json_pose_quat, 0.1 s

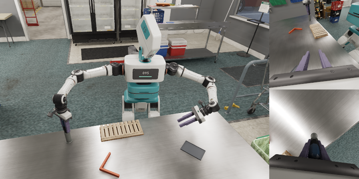R 484 -570 120, 0 -1 -100, -64 -77 0, 30. L 460 232 131, 0 -82 -57, -100 0 0, 40. Base. Camera 1381 -181 1035, -83 7 -55, 6 100 3
{"right": {"position": [0.484, -0.570, 0.120], "rotation": [0.003, 0.940, -0.341, 0.002], "gripper": 0.030}, "left": {"position": [0.460, 0.232, 0.131], "rotation": [0.328, 0.628, -0.625, 0.328], "gripper": 0.040}, "base": [0.000, 0.000, 0.000]}

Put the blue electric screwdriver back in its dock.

{"right": {"position": [0.484, -0.569, 0.120], "gripper": 0.052}, "left": {"rotation": [0.327, 0.629, -0.624, 0.329]}}
